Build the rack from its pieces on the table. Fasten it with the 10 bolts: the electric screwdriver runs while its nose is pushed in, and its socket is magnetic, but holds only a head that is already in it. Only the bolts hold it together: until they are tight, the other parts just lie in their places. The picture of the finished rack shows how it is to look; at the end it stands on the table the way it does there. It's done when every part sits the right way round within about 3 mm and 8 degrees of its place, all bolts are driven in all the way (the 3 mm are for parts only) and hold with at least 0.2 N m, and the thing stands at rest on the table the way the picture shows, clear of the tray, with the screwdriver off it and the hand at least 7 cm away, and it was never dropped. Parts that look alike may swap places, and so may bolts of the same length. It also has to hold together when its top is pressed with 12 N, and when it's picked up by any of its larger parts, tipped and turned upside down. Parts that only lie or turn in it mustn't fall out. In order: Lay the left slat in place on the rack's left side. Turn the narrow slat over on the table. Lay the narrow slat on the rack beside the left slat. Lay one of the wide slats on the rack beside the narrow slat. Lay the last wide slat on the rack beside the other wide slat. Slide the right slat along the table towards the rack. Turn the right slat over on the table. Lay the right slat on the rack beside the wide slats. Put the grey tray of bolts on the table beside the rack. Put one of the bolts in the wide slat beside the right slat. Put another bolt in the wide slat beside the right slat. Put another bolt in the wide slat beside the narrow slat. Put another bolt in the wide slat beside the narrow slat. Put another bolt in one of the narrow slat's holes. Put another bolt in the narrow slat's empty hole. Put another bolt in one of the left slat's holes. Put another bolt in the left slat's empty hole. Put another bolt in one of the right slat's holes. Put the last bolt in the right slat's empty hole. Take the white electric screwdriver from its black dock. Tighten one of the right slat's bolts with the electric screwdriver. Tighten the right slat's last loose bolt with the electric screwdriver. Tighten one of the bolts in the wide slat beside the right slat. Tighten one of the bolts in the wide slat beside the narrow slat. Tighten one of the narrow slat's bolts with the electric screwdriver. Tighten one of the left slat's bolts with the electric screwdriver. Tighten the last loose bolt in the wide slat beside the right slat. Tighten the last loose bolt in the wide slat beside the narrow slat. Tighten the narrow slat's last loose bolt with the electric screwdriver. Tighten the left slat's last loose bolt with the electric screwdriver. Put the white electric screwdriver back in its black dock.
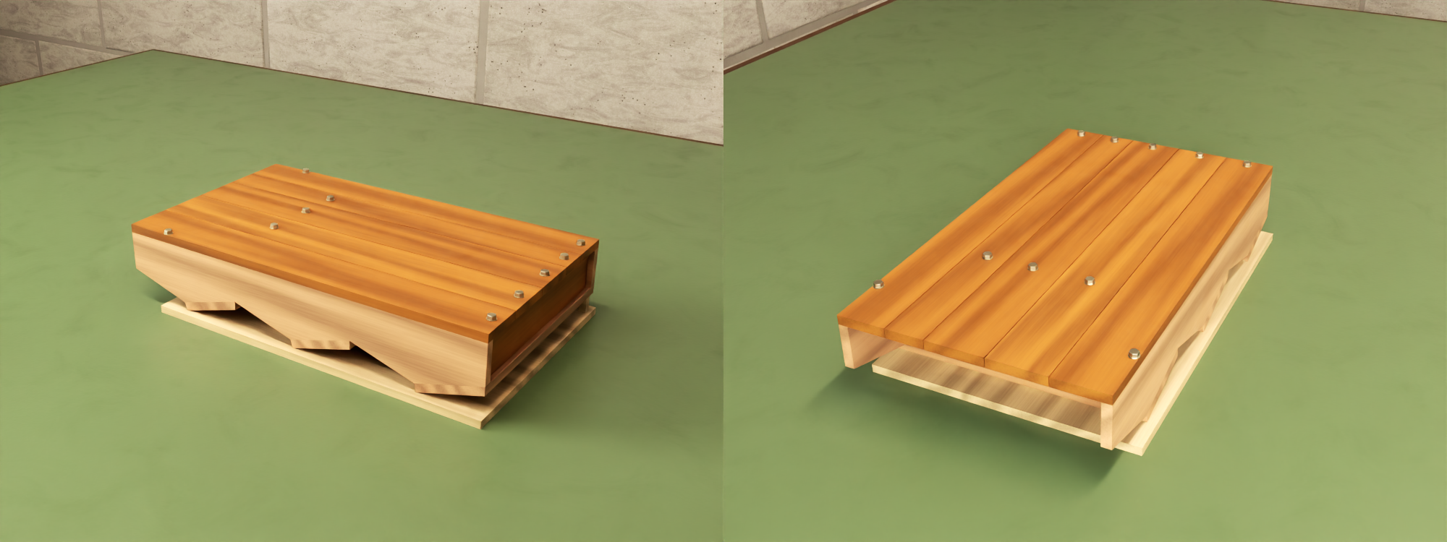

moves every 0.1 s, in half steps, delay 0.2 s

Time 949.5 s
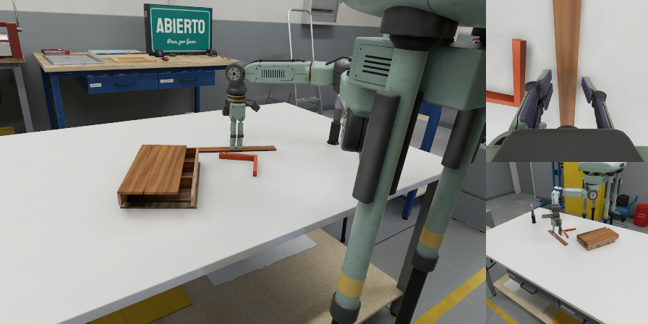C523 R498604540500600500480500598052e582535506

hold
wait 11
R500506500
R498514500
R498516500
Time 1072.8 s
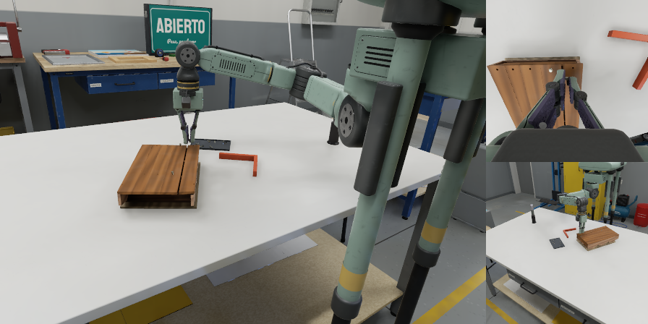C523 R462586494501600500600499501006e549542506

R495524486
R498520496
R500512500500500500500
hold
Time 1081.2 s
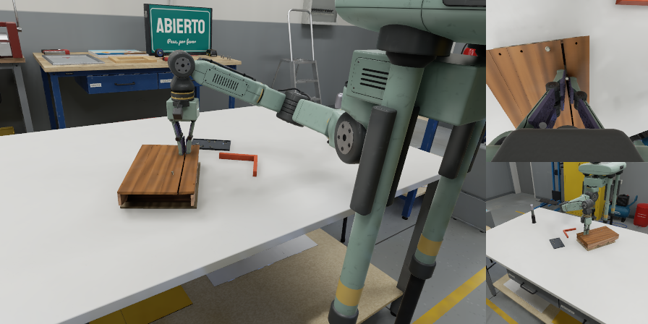C523 R461591488503600500600497496006e543561504

hold
R500498500
R500494500
R500490500
R500486500
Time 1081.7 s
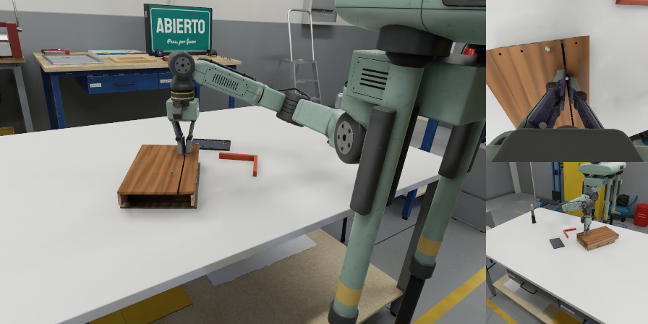C523 R461591488503600500600497496006e543561504

R500482500
R500484500
R500490500
hold
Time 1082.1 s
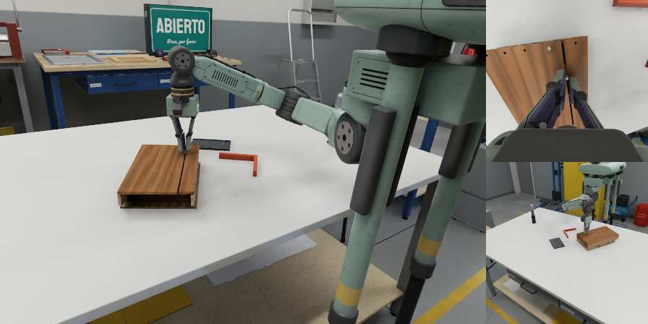C523 R461588488503600500600497496006e542559504

hold
hold
Re494518497
hold
hold
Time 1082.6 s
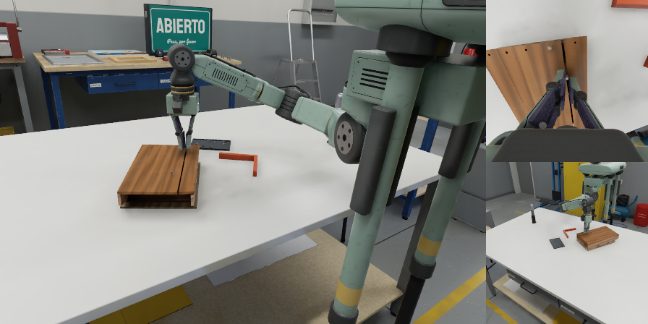C523 R461587488503600500600497496006e541560503

hold
hold
hold
hold
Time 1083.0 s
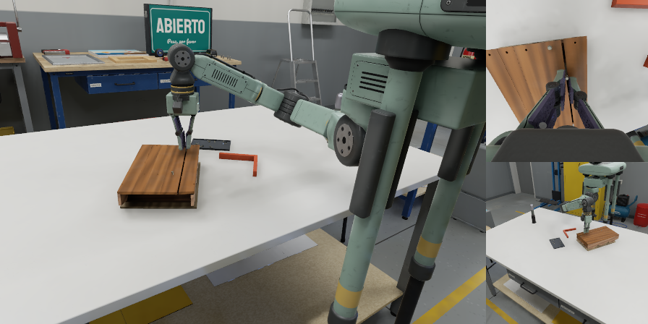C523 R461587488503600500600497496006e541561503

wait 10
R498496502
R494486505e498480500
R485478513e496460502
R468480523500500502500e490442499
R451488534500500504500e482436494
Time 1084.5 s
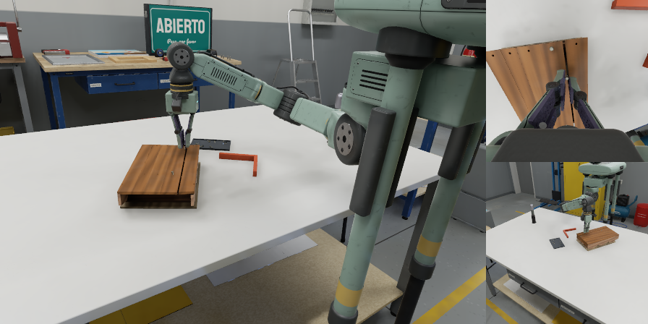C523 R459585489503600500600497496006e540557503

R440492543e475430488
R442506541502500504500e471446483
R455512532e477468486
R470510521
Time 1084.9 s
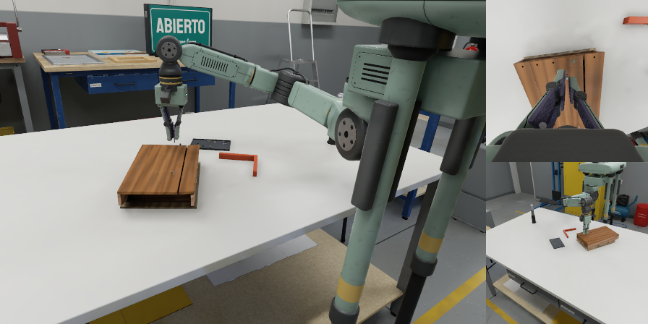C523 R448584497502600500600498496006e535544501

R485512509
R496516502
R500508502
hold
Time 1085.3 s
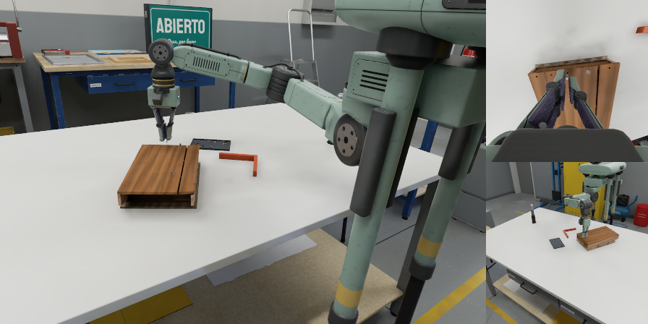C523 R444586500501600500600499496006e532543500

R500500500500500502500
hold
hold
hold
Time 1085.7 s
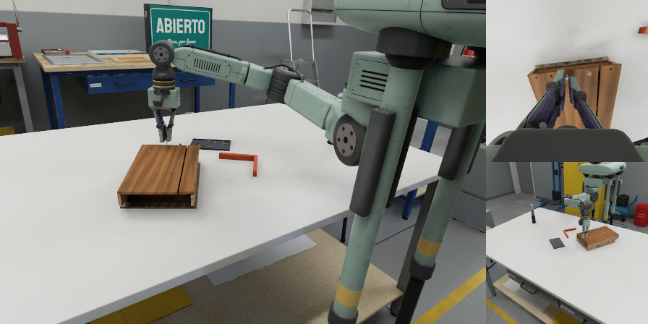C523 R444587500500600500600500496006e533543500

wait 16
R502502498
R504504498498500502500
hold
hold
R500502500
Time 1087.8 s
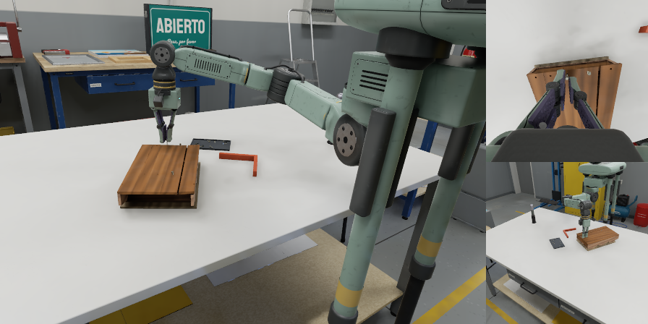C523 R445587500499600499600501496006e534544501

R500504500
R500504500
R500504500
hold
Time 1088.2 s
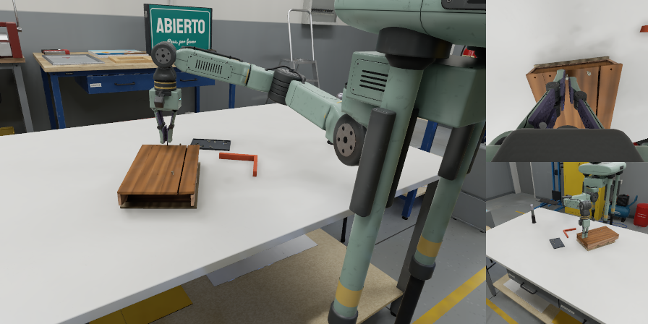C523 R445588500499600499600501496006e534545501

R500504500
hold
R500504500
hold
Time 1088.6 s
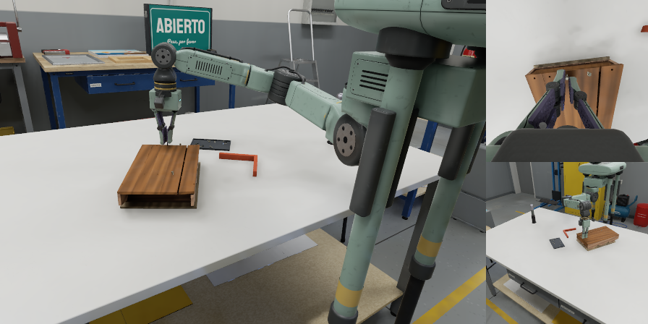C523 R445588500499600499600501496006e534545501

R500504500
R500504500
R500504500
R500504500
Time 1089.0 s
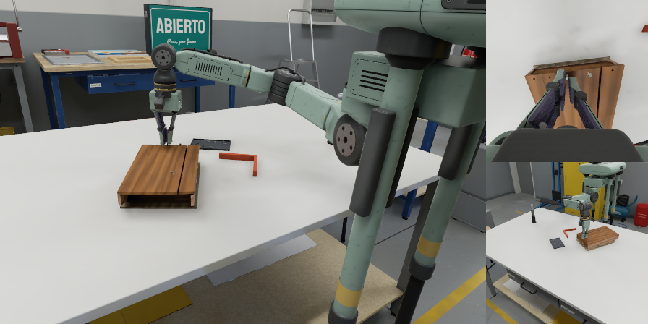C523 R445589500499600499600501496006e534545501

R500504500
hold
hold
hold
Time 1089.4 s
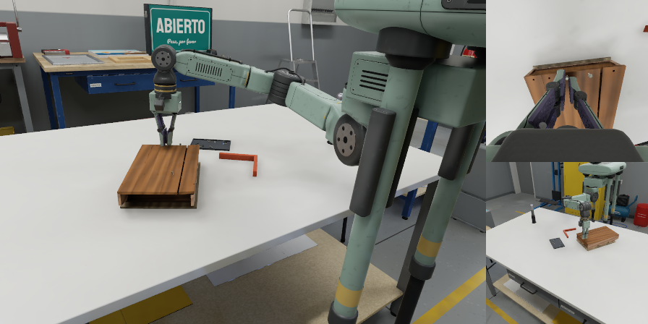C523 R445590500499600499600501496006e534546501

hold
Re460634480
hold
R504510502
hold
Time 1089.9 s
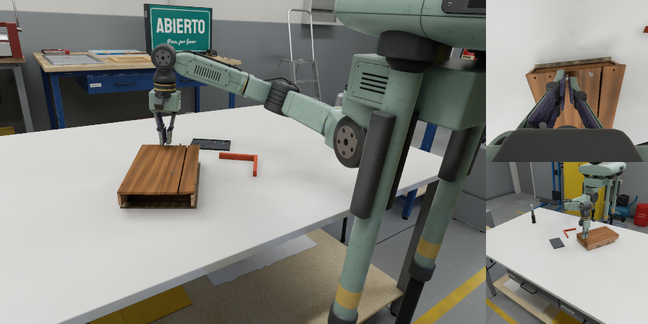C523 R445590499499600498600501496006e530562499

hold
hold
hold
hold
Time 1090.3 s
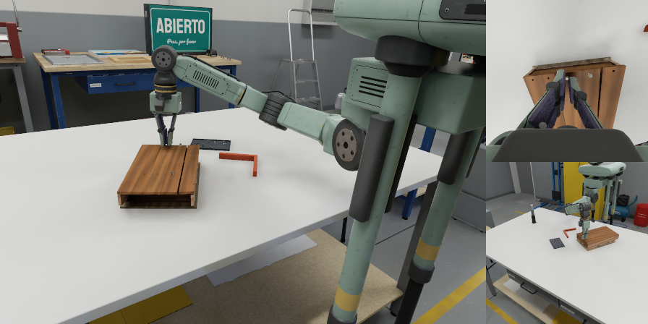C523 R445590500499600499600501496006e529563499

hold
hold
hold
hold
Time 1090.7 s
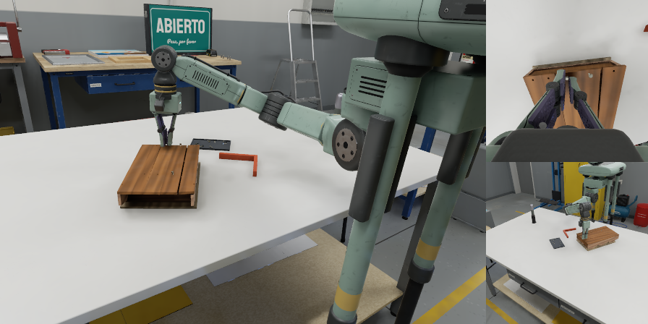C523 R445590500499600499600501496006e529563499

hold
hold
hold
hold
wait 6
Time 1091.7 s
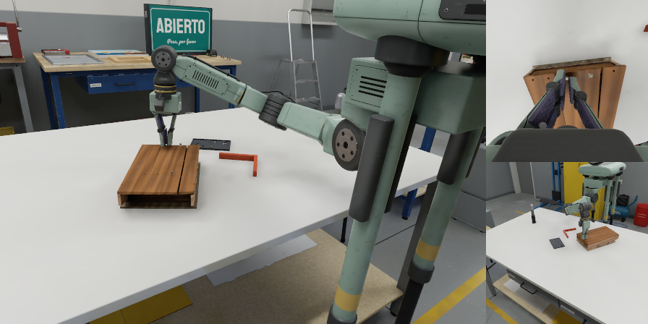C523 R445590500499600499600501496006e529563499

hold
hold
hold
R500500500500500500505
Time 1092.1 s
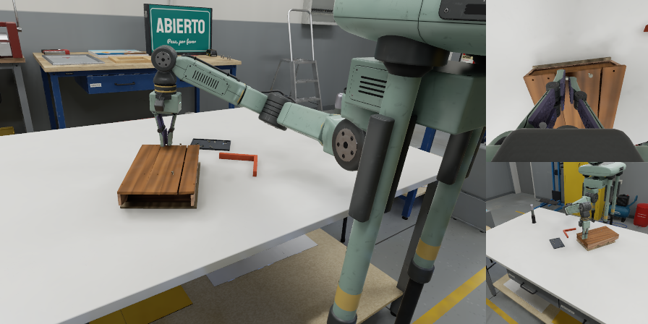C523 R445590500499600499600501496006e529563499

hold
hold
hold
R500498500
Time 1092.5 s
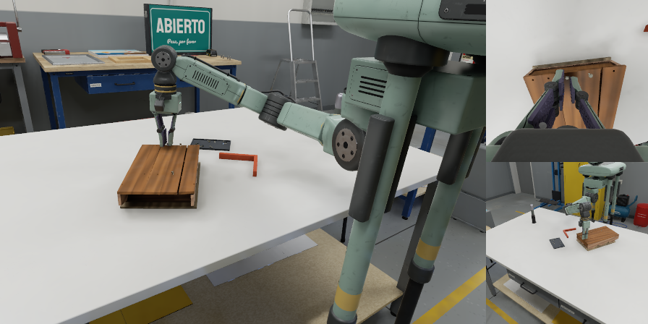C523 R445590500499600499600501496011e529563499

R502486502e504480502
R505474506500502500500e507462507
R514478521500514500500e519458512
R521494538500528498500e529466515
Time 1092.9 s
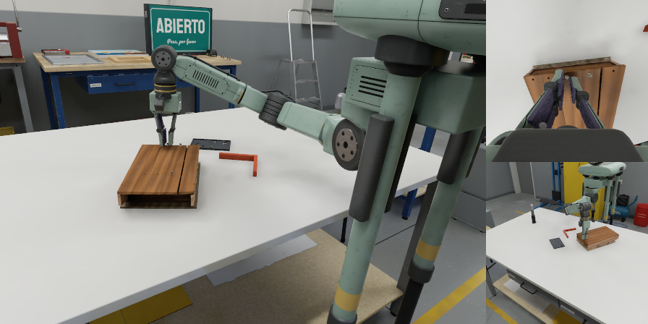C523 R445588500499600499600501496011e530559499

R528502551500536500500e539464515
R533514557500538500500e545466516
R535518561500540500500e547462514
R533524559500538500500e541466510
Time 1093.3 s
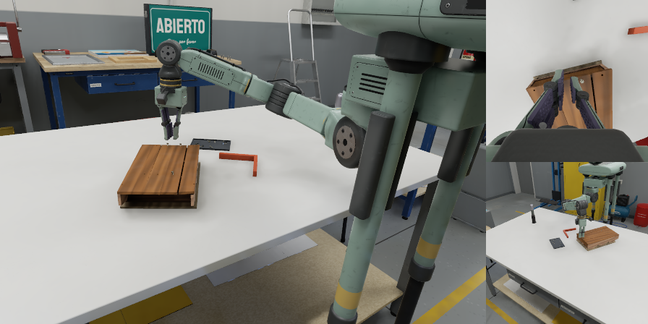C523 R450587508500600499597500476011e538551503

R535524559500540500500
R537522559500540500500e532498507
R537522559500540500500
R535518561502540500500
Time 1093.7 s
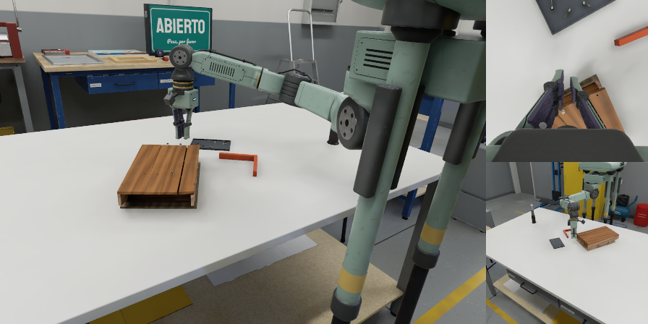C523 R457592521500600499586500449011e545548505

R535522563502538498500
R534522565500536498500
R531526557500538500500
R526530546502538500500e516510505
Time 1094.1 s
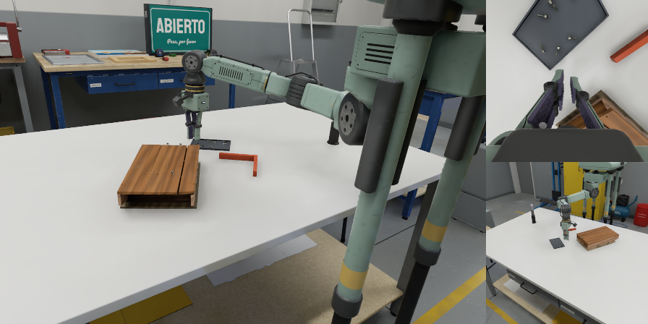C523 R465596534500600500568499427011e549550505

R517532532502526500500
R512530521500514500500
R505516508500504500500
hold
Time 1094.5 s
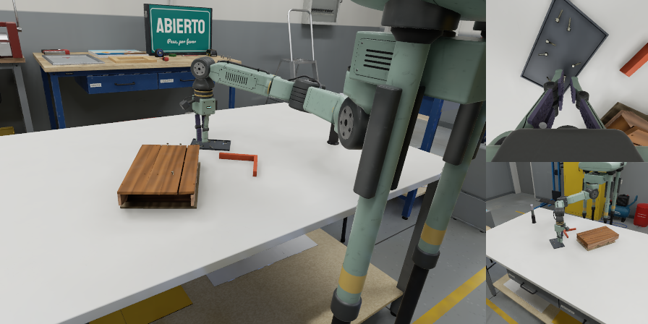C523 R469603543500600500550500414011e551552506

hold
hold
hold
hold
hold
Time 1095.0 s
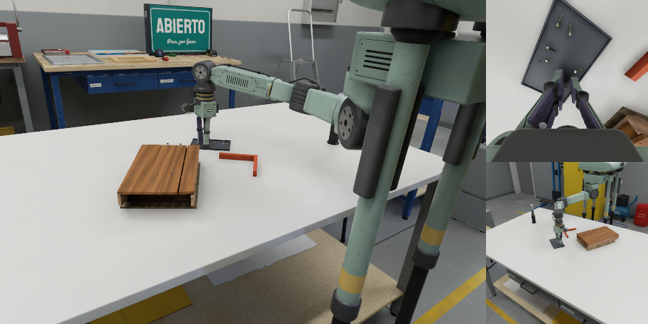C523 R470604543500600500550500413011e551553506

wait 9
R498506500500496500500
R498512500502490500500
R498514500
R500514500502496500500
R500510500
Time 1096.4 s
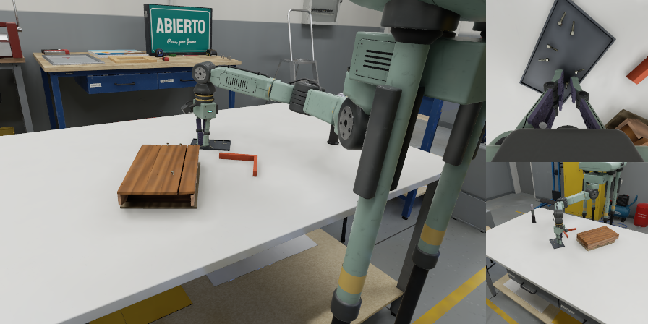C523 R470606543500600501553501415011e551554506

R500504500500500500489
hold
hold
R500502500
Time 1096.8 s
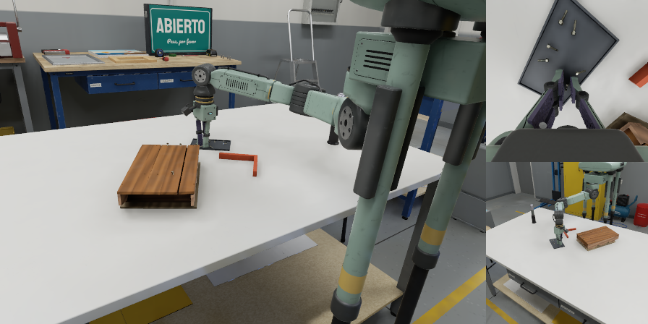C523 R470607543500600501554501416007e552554506

hold
hold
hold
hold
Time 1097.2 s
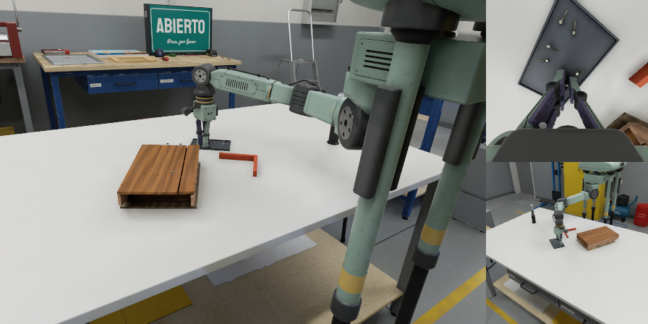C523 R470607543500600501554501416006e552554506

hold
hold
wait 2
Re474588480
hold
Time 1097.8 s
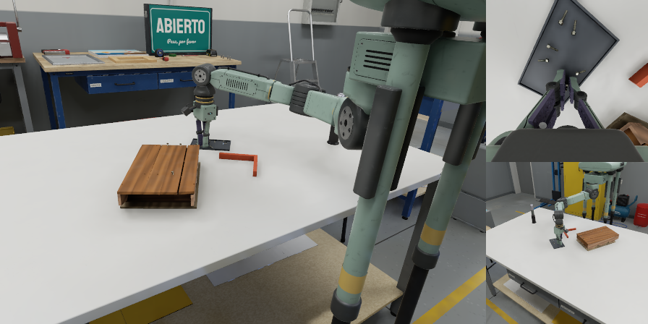C523 R470607543500600501554501416006e552554506

hold
hold
hold
hold
